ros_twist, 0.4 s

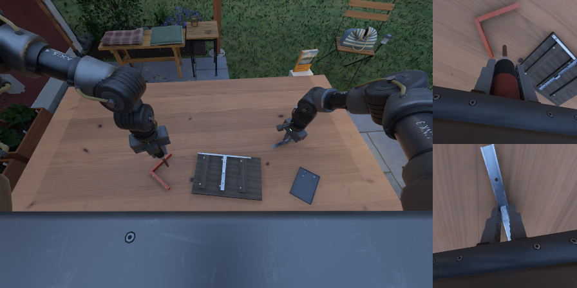R 562 -365 21, -1 -1 -100, 91 41 -1, 14. L 393 208 213, 1 0 -100, 34 -94 0, 31. Base. Head 0 60. Camera 118 0 755, 50 0 -87, 0 -100 0

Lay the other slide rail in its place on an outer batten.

right_twist: {linear: {x: -0.031, y: 0.079, z: 0.118}, angular: {x: 0.01, y: 0.00, z: -0.41}}
right_gripper: {position: 0.009}
left_twist: {linear: {x: 0.000, y: 0.000, z: 0.000}, angular: {x: 0.00, y: 0.00, z: 0.00}}
left_gripper: {position: 0.010}
cmd_vel: {linear: {x: 0.000, y: 0.000}, angular: {z: 0.000}}
head: {pan: 0.00, tilt: 0.00}
